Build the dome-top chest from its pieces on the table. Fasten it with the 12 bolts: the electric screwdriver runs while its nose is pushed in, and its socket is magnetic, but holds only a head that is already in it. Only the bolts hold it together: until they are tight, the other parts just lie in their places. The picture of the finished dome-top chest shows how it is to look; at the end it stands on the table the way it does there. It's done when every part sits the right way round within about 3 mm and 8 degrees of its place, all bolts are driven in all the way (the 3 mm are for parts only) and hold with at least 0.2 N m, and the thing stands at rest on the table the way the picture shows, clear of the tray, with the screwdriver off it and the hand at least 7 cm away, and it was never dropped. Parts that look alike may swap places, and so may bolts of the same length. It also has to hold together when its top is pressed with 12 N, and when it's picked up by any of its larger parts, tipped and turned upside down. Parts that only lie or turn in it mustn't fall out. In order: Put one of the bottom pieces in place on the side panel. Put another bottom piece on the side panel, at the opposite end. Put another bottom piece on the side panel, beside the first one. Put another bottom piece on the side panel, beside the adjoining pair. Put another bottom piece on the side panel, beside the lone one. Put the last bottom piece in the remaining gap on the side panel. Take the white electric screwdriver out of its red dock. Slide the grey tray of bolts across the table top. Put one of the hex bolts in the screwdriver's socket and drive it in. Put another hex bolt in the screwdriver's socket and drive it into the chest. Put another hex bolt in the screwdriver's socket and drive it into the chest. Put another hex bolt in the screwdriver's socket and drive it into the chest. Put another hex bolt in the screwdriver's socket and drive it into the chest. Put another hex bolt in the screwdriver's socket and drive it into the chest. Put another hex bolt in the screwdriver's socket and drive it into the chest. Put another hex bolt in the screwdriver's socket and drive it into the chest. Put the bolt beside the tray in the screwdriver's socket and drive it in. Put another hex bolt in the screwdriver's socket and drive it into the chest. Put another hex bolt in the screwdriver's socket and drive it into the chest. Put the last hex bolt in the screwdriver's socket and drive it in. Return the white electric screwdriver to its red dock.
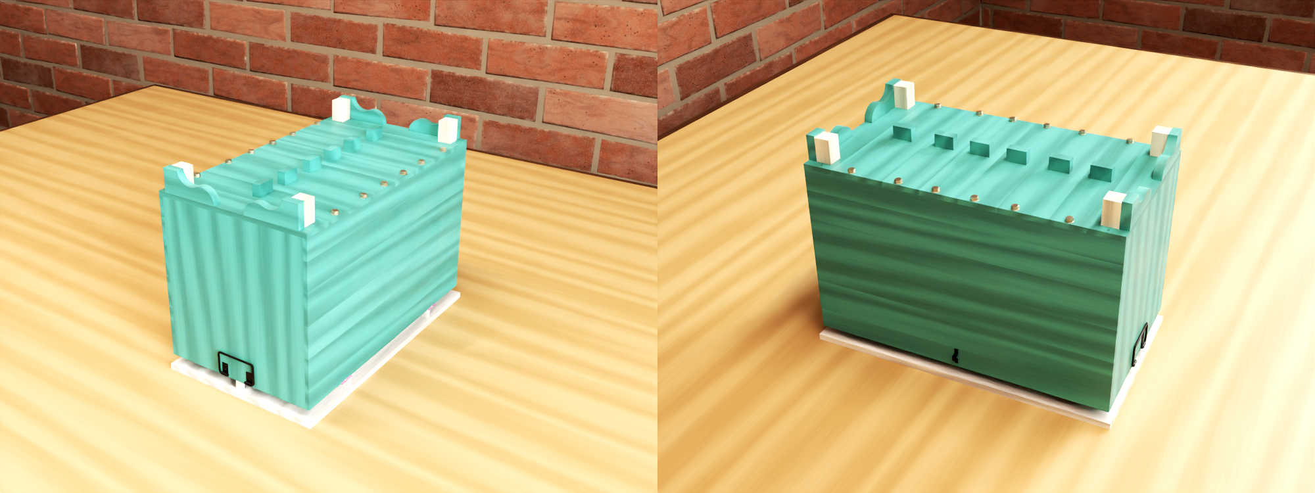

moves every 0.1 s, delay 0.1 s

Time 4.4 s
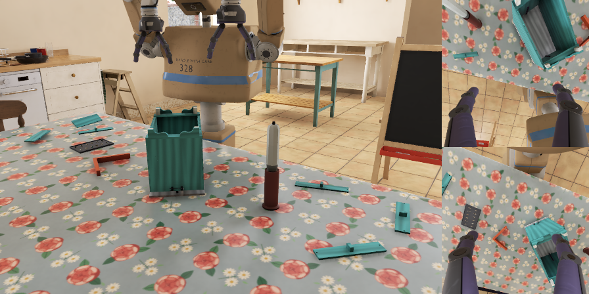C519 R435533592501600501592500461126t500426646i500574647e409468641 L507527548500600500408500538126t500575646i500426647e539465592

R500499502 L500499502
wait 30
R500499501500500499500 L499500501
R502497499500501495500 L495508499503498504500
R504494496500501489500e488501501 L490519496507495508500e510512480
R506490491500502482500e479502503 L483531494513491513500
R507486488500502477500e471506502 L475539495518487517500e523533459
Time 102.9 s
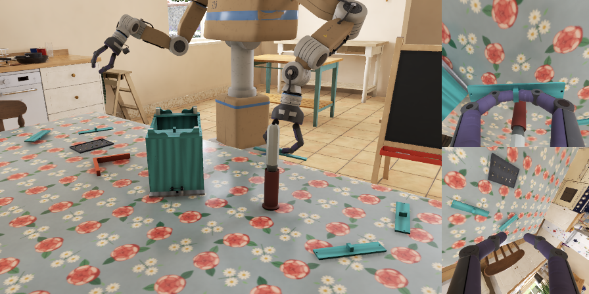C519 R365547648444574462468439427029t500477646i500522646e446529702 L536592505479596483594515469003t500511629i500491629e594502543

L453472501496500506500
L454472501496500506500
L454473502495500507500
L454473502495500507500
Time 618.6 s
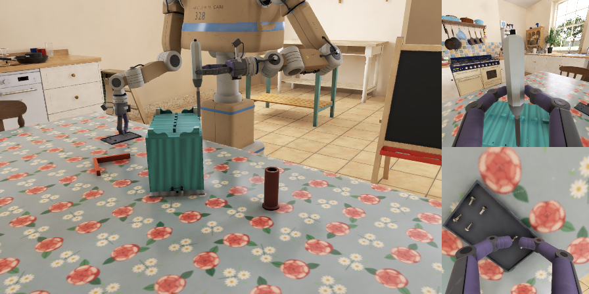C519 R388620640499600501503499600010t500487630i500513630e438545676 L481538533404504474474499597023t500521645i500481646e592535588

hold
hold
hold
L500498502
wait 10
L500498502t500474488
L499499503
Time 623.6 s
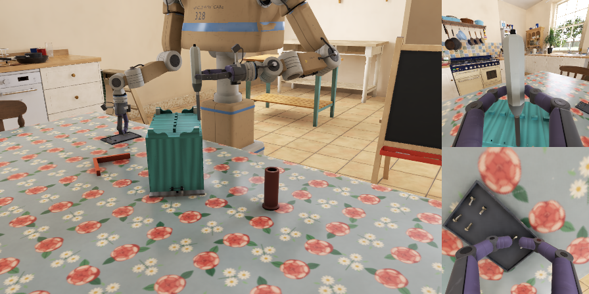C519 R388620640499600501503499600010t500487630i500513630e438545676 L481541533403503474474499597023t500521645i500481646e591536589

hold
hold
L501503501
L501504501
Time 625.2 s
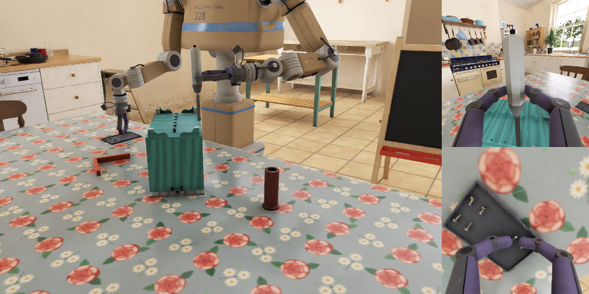C519 R388620640499600501503499600010t500487630i500513630e438545676 L481542533404503474474499597023t500521645i500481646e591536589

hold
hold
hold
hold
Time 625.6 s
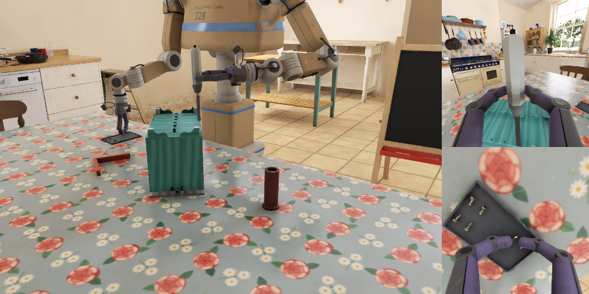C519 R388620640499600501503499600010t500487630i500513630e438545676 L481542533404503474474499596023t500521645i500481646e591536589

L500504502
hold
L501504502
Lt500473488
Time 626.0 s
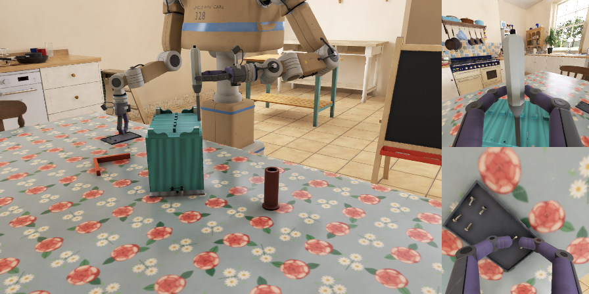C519 R388620640499600501503499600010t500487630i500513630e438545676 L481542533404503474474499596023t500521645i500481646e591536589

hold
hold
hold
hold
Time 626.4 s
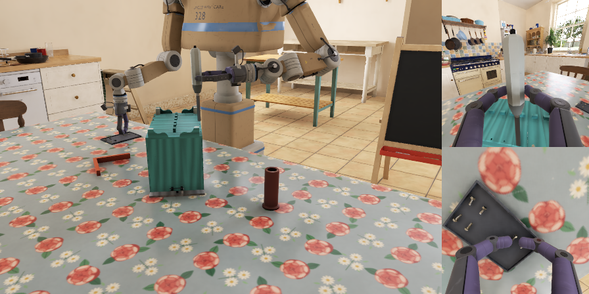C519 R388620640499600501503499600010t500487630i500513630e438545676 L481542533404503474474499596023t500521645i500481646e591536589

L500504502
hold
hold
L501504502
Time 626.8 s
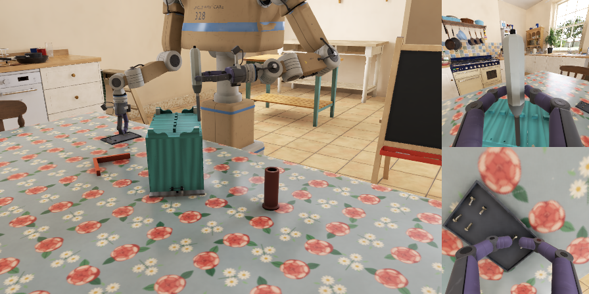C519 R388620640499600501503499600010t500487630i500513630e438545676 L481542533404503474474499596023t500521645i500481646e591536589

Li500538478
hold
R501501500500501500500
R501504500500502500500 L501504501
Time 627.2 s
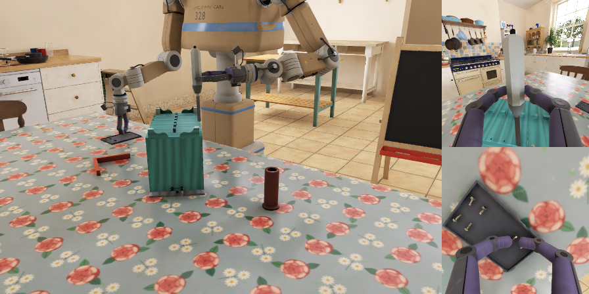C519 R388620640499600501503499600010t500487630i500513630e438545676 L481543533404503474474499596023t500521645i500481646e591536589

R501505500500502500500
R501505501 Li500538479
R501505501500501500500 L500504503t500469485i500532485
R501503501 Lt500469485
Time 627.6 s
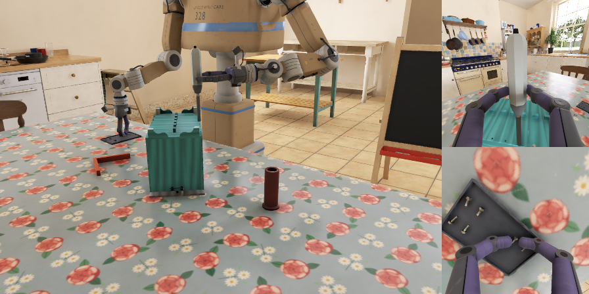C519 R389622640500600501505499600009t500487630i500513630e438544674 L481543533404503473473499596023t500523647i500483644e591536589

R501502501 Li500536481
Rt500499501i500500501 L500504502t500473487i500538479
R501501502
R501500502t500498501
Rt500504501i500496501
hold
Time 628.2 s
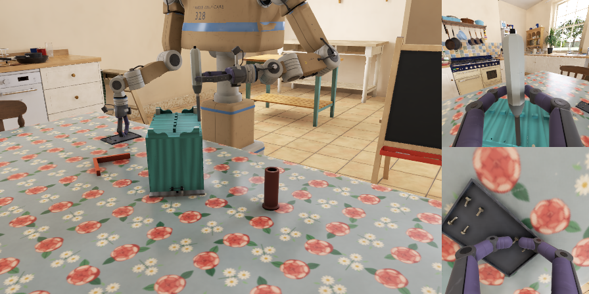C519 R389622640499600501506499600009t500487629i500512630e439544674 L481543533404502474474499596023t500521645i500481646e590536589

Ri500496501
Rt500503500i500496500
R500501501t500503500i500496500
Rt500503501i500496501
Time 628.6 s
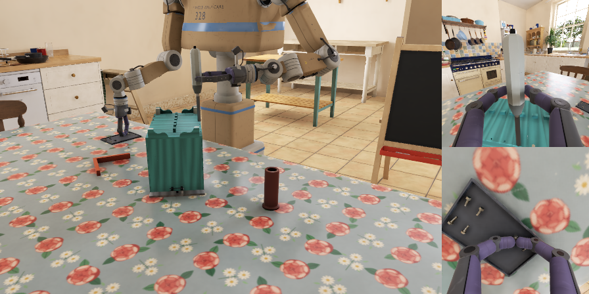C519 R389622640499600501506499600000t500492629i500508630e439544674 L481543533404502474474499596023t500521645i500481646e590536589

Rt500499500i500499500
Rt500500499i500496498e502495486
Rt500501498
Ri500496498
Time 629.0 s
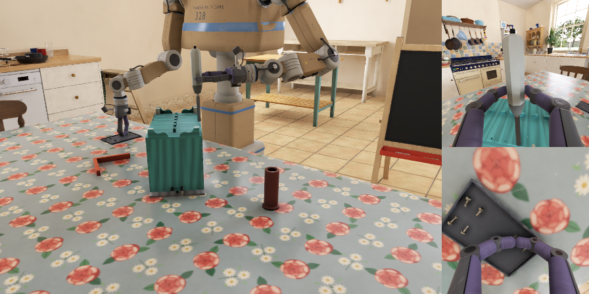C519 R389622640499600500506500600000t500492629i500507630e439543670 L481543533404502474474499596023t500521645i500481646e590536589

R501498501
R502495501500500500500t500503499i500495498
R501492501
R500489501t500504498i500494497 L501505502
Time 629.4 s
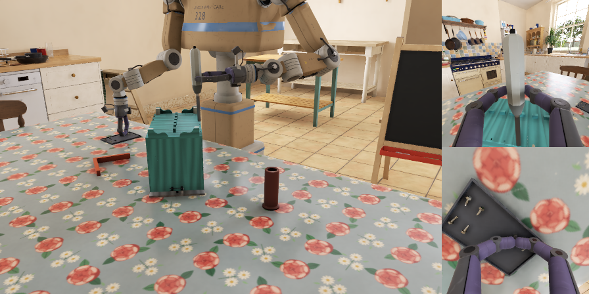C519 R389622640500600501506499600000t500492629i500506630e439543671 L481543533404502474474499596023t500521645i500481646e590536589

R500491501i500493496
Rt500504498
hold
hold
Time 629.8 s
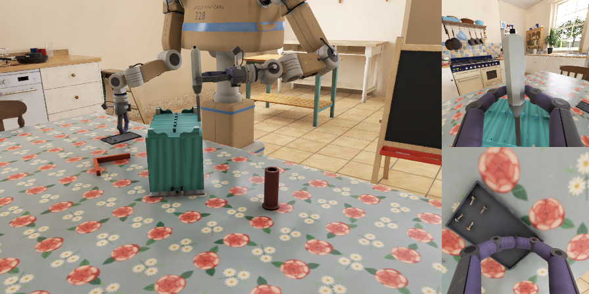C519 R389619640499600501505499600000t500493629i500506630e439543672 L481543533404502474474499596023t500521645i500481646e590536589

hold
hold
hold
hold
hold
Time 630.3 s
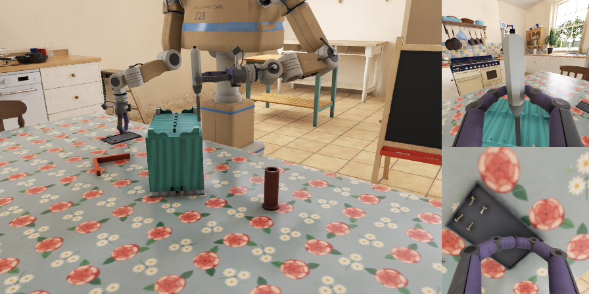C519 R389619640499600501506499600000t500493629i500506630e438543672 L481543533404502474474499596023t500521645i500481646e590536589

hold
Rt500502499i500496498
hold
hold
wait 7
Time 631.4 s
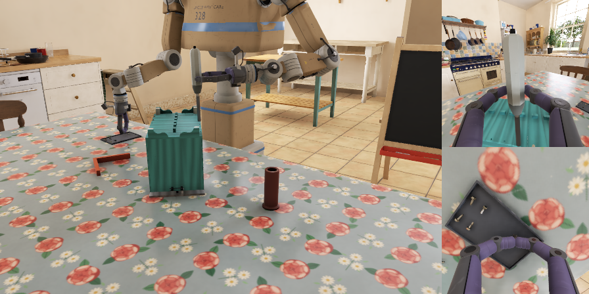C519 R389619640499600501506499600000t500493629i500505630e438543672 L481543533404502474474499596023t500521645i500481646e590536589

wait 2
Ri500496498
hold
Rt500502499
hold
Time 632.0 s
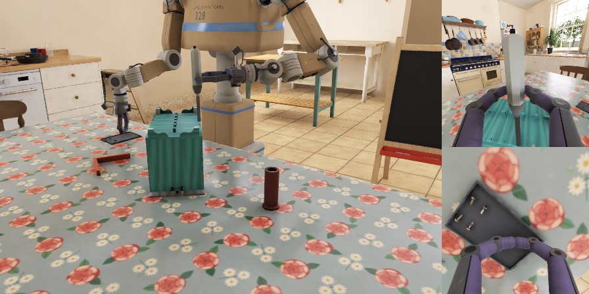C519 R389619640499600501506499600000t500493629i500505630e438543672 L481543533404502474474499596023t500521645i500481646e590536589

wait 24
Lt500473487
hold
hold
hold
hold
hold
hold
hold
hold
hold
hold
hold
hold
hold
hold
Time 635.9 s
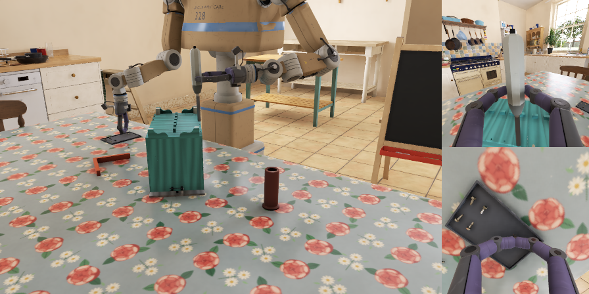C519 R389619640499600501506499600000t500493629i500505630e438543672 L481543533404502474474499596023t500521645i500481646e590536589

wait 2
Ri500496497
hold
L501504502
R501493500499499500500 L500498503500496498500
R501484499498497501500 L500490503500490498500
R500472500496493503500 L500481503500490499500
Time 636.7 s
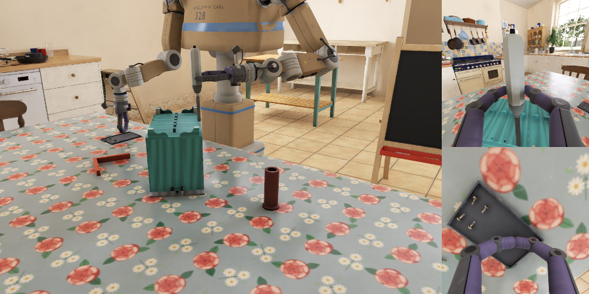C519 R389617639499600500505500600000t500493629i500505630e438544672 L481542533405503470470500595023t500521645i500481646e590537590

R499462500494489504500 L501474503
R501455498492485505500 L499468503502500502500
R503451494490481507500 L496466502506503503500
R506455492490478509500 L490467501509504505500
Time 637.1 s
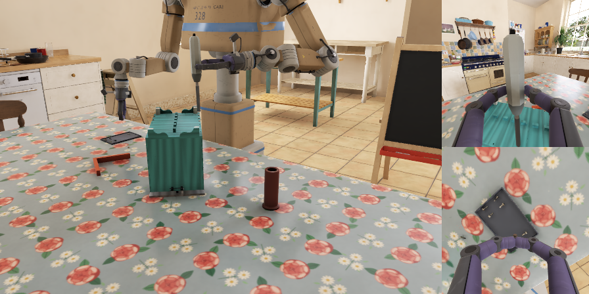C519 R389599638491599488484510598000t500493629i500505630e433546688 L480530533406504466465495594023t500520645i500481646e591537590

R507459490490475510500 L483470501512504507500
R507464487490475512500 L476476502515504508500
R506466484491474513500 L470482502518504508500
R507470482493474514500 L466491504518503508500
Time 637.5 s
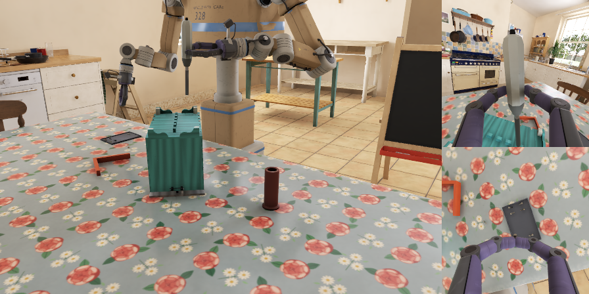C519 R392584632483594471449517584000t500493629i500505630e433547697 L471521533404500471472473592023t500520645i500481646e583538582

R507472482494475515500 L464497506518501508500
R509475481495475515500 L463501509517500507500
R510477480497475515500 L465503510516500507500
R510478478499475516500 L466507510516499507500
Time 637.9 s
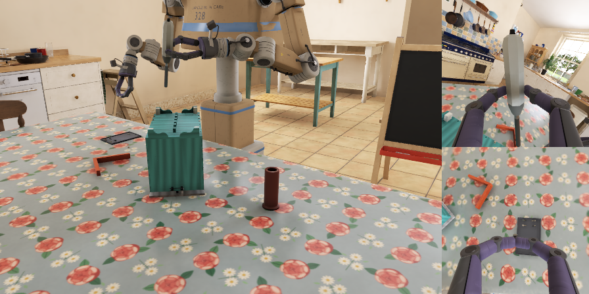C519 R395574624476588458420507560000t500493629i500505630e435547697 L456521536404497472478449583023t500520645i500481646e567543583

R510479476500475516500 L467509510516499507500
R510480473502474516500 L466511512515500507500t500474488
R512481471503474515500 L467512512515500506500
R513481468504475515500 L468513513515500506500
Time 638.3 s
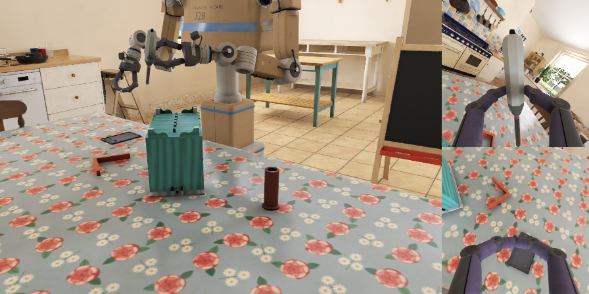C519 R398568614474583452406489532000t500493629i500505630e431547696 L444525539405494471483432571023t500520645i500480646e557546588

R515481464505475514500 L470514514514500506500
R516480463506477512500 L472516516513501506500
R518480462506479511500 L474517519513501506500
R515484469504484508500 L478515521512500506500
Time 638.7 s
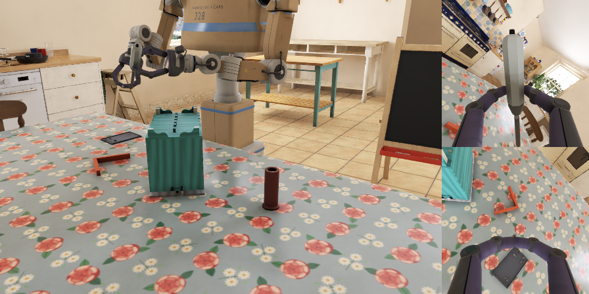C519 R403561600474582450405469498000t500493629i500505630e423544686 L431532544405491470490418556023t500520645i500480646e545546595

R511488477503489505500 L480515524512500505500
R506492488501494502500 L486512522508500503500
L491509519504501502500
R502498500 L496504512
